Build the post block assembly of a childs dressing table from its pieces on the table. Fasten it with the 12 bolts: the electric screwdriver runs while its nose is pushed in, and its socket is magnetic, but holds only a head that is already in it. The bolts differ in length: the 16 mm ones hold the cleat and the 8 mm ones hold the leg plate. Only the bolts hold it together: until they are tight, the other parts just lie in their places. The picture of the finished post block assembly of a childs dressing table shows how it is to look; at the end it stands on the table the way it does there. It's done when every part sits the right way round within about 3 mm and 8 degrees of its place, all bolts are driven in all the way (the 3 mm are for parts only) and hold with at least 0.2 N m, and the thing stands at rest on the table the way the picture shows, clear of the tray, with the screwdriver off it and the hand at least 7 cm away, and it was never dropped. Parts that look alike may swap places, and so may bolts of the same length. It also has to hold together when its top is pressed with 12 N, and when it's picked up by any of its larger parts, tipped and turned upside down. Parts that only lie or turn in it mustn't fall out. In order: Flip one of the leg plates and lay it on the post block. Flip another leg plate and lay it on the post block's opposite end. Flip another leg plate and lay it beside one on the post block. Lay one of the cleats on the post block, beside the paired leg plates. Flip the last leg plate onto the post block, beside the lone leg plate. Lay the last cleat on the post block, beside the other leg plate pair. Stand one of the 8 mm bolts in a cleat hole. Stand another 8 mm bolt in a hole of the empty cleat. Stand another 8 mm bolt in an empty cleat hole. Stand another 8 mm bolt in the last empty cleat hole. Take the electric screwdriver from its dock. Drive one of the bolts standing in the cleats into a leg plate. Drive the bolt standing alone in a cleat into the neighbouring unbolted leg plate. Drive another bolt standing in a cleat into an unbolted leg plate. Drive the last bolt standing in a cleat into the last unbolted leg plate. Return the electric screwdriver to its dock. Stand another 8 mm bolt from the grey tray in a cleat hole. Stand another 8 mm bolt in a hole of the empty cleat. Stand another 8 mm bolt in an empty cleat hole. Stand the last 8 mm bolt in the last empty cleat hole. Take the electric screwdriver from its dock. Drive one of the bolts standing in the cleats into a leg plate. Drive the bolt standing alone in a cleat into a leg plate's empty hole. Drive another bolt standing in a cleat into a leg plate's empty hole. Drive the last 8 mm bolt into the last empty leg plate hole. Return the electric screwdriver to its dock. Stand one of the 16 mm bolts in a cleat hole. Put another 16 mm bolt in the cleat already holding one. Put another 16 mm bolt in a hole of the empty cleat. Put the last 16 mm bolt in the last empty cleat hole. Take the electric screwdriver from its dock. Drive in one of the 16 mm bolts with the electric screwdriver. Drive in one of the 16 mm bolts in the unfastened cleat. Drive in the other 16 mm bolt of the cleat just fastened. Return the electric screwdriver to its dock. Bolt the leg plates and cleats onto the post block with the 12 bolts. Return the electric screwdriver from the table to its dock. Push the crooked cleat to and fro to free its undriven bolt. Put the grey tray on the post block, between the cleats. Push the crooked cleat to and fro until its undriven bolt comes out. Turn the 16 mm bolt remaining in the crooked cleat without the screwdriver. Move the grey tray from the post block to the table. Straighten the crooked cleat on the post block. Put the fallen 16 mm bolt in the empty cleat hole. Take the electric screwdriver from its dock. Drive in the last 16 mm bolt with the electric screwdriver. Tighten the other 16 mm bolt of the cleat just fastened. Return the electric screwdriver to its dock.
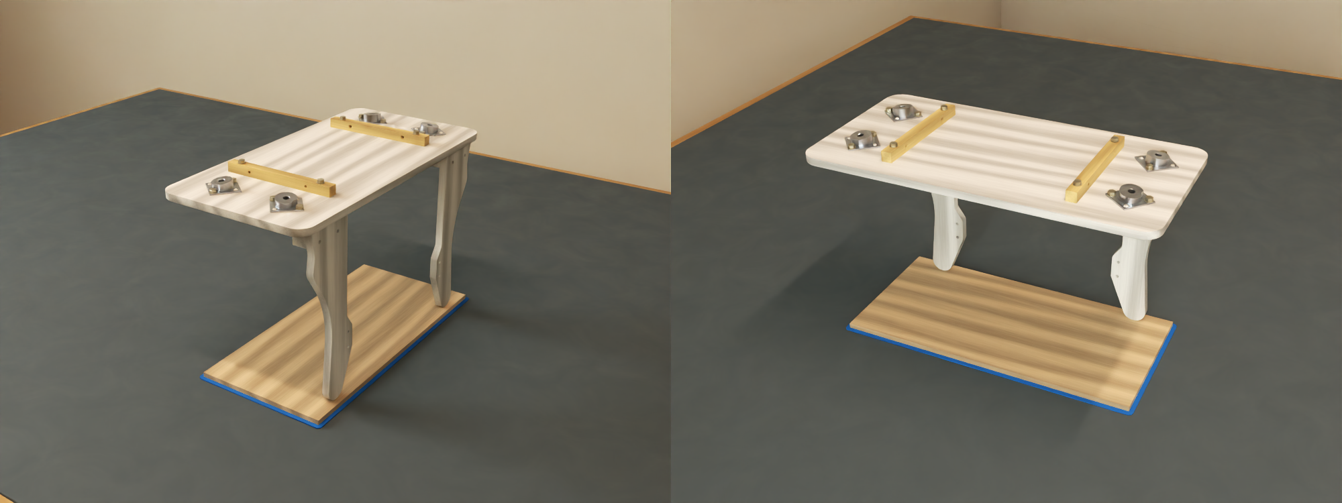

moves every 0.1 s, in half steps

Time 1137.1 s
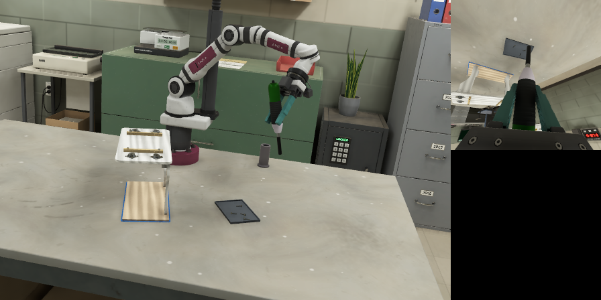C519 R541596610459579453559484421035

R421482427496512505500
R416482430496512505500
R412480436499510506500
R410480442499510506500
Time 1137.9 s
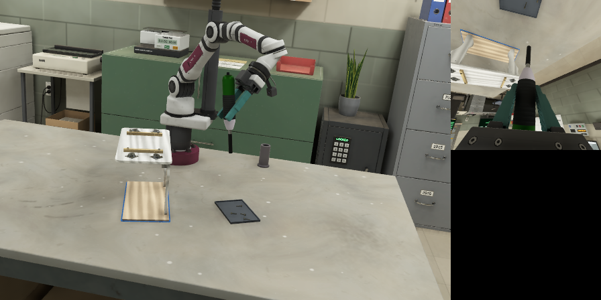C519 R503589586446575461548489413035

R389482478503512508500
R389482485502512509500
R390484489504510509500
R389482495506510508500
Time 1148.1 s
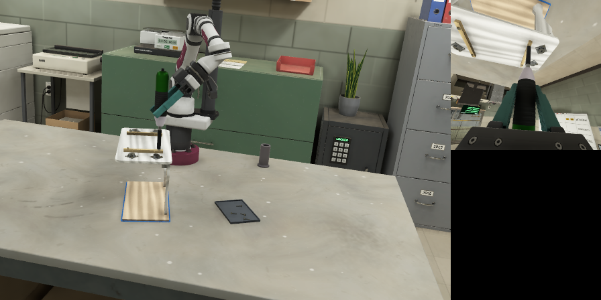C519 R457589584433570476533499406035

R500506500
hold
R500504500500500500500
hold
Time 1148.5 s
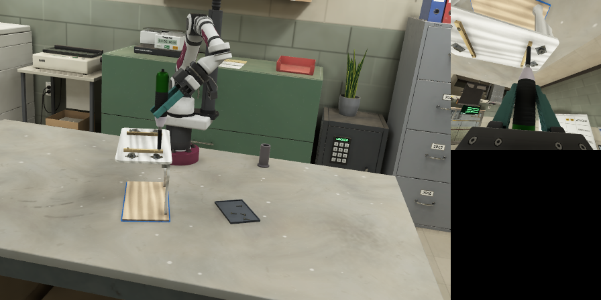C519 R457590584433571476533500406035

hold
hold
hold
hold
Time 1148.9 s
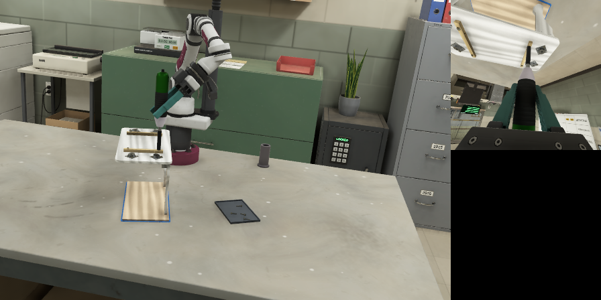C519 R457590584433570476533500406035

hold
hold
hold
hold
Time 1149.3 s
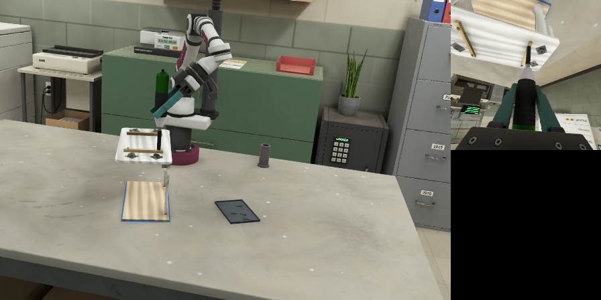C519 R457590584433570476533500406035

hold
hold
hold
hold
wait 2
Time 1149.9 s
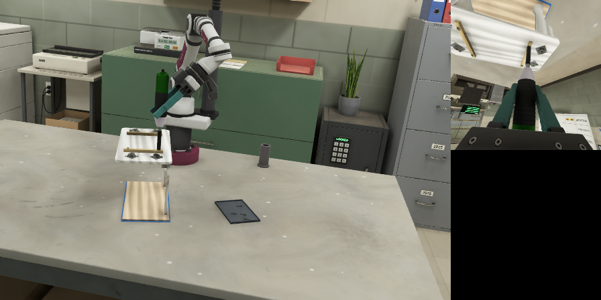C519 R457590584433570476533500406035

hold
hold
hold
hold
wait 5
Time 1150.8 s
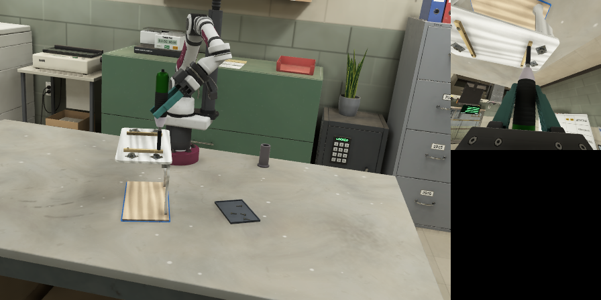C519 R457590584433570476533500406035

hold
hold
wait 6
R500498500
R500494500
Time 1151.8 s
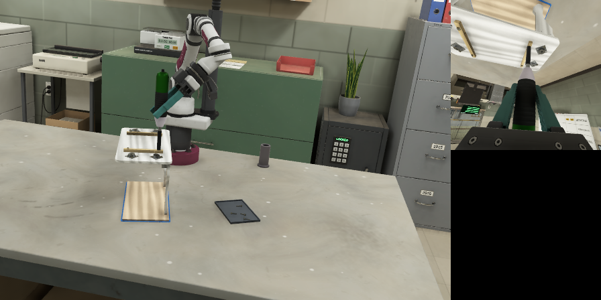C519 R457590584433570476533500406035

R500486500
R499474498
R498468494
R496470491
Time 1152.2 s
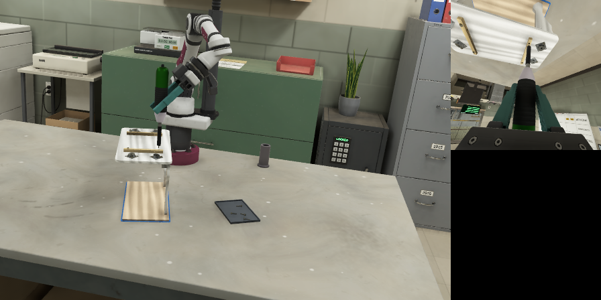C519 R456586584433571476533500406035

R489478476
R483488460
R483500458
R487510462
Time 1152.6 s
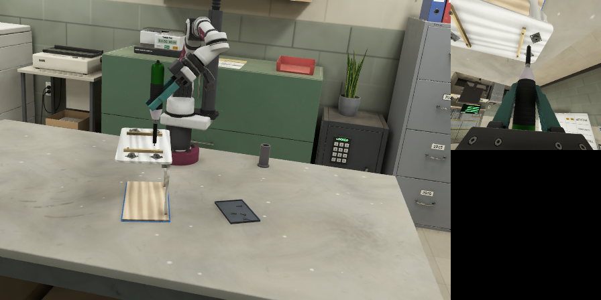C519 R454583577433571477533500405035

R492518476
R497520490
R499514498
R501506502
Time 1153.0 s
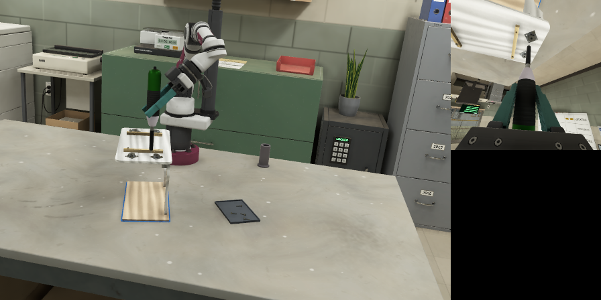C519 R452587574433570476533500406035

hold
hold
hold
hold
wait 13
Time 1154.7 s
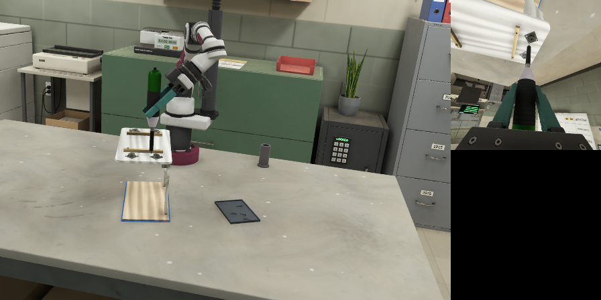C519 R453587574433570476533500406035

hold
hold
hold
hold
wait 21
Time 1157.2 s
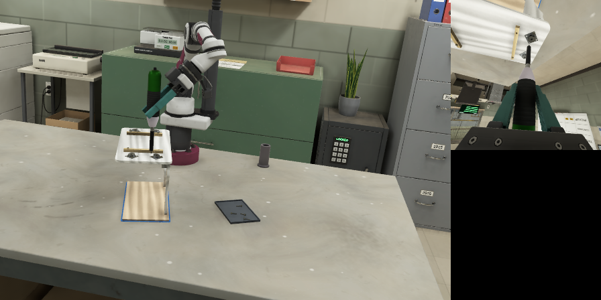C519 R453587574433570476533500406035

hold
hold
hold
hold
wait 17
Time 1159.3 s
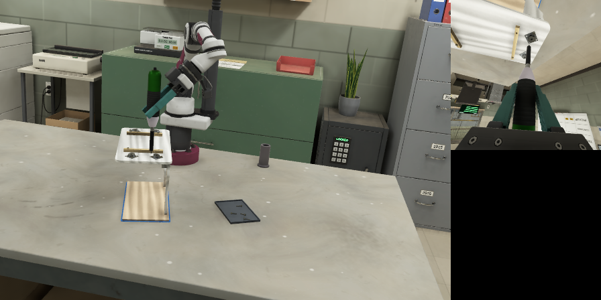C519 R453587574433570476533500406035

hold
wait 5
R500500500
R500502500
R501504502
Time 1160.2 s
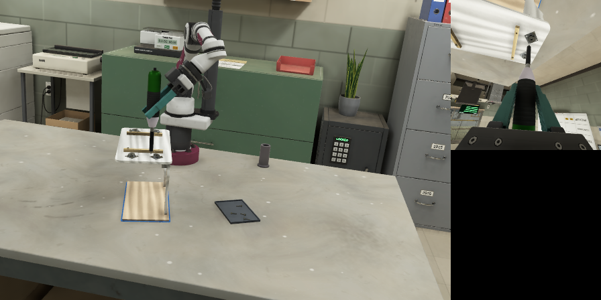C519 R453588574433570476533500406035

R501506502
R502506499
R500506500
R500506500
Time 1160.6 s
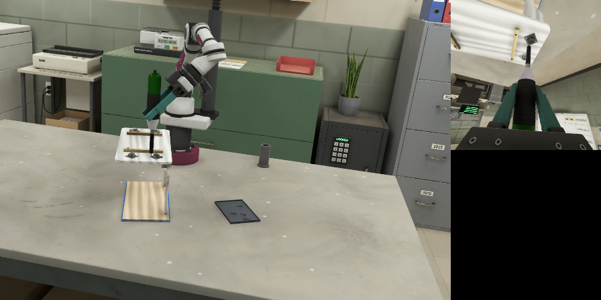C519 R453589574433570476533500406035

R501506502
R501504502
R501504502
R500504500
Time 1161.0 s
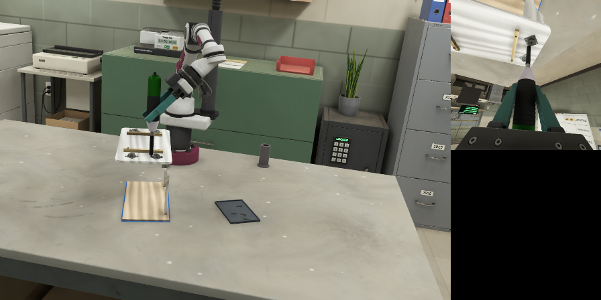C519 R453590574433570476533500406035

R500504500
R500506500
R500508500
hold
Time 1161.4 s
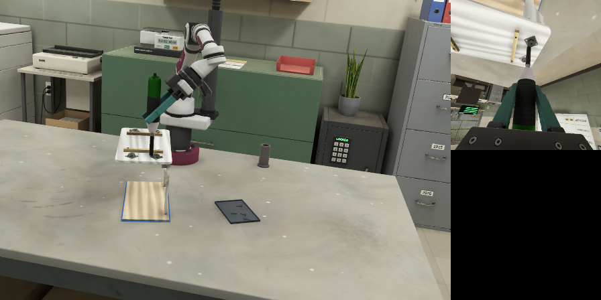C519 R453591574433570476533500406035

R499506498
R500506500
hold
hold
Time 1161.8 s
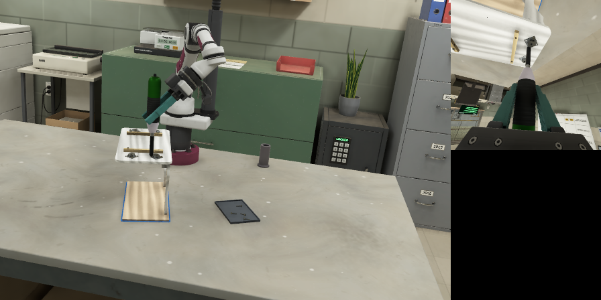C519 R453592574433570476533500406035

hold
hold
R500506500
R499506498
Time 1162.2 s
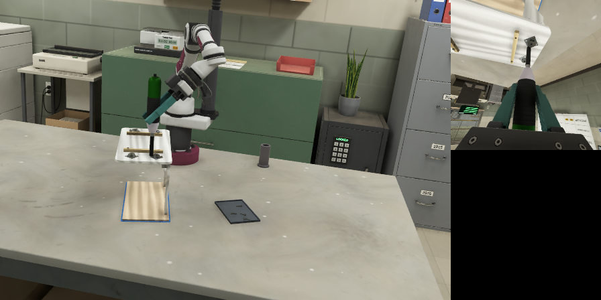C519 R453592574433570476533500406035

hold
hold
hold
R500506500500500500500
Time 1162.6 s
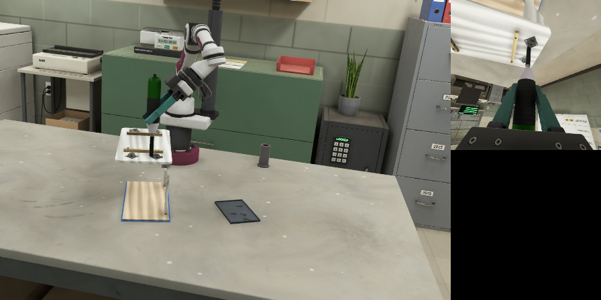C519 R453592574433570476533500406035

hold
hold
hold
hold
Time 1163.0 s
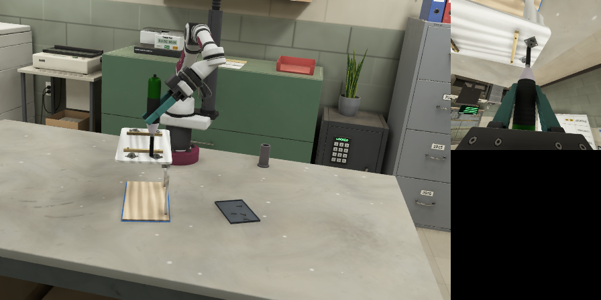C519 R453592574433570476533500406035

R500506500
hold
hold
hold
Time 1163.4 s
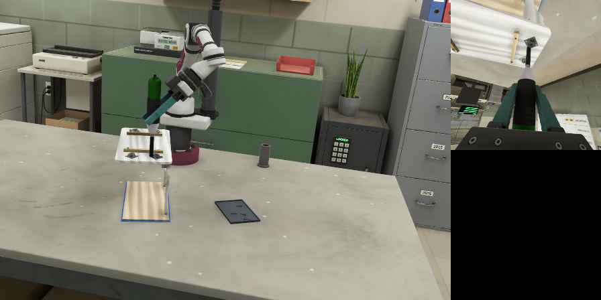C519 R453592574433570476533500406035

hold
hold
hold
hold
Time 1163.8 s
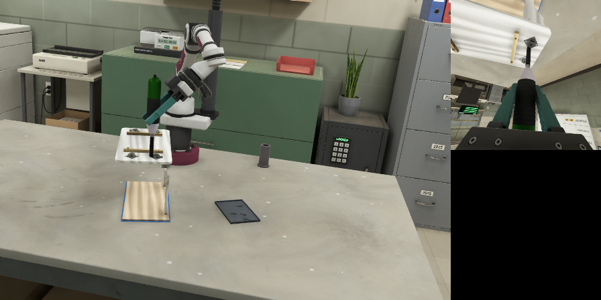C519 R453592574433570476533500406035

R500506500
hold
hold
hold
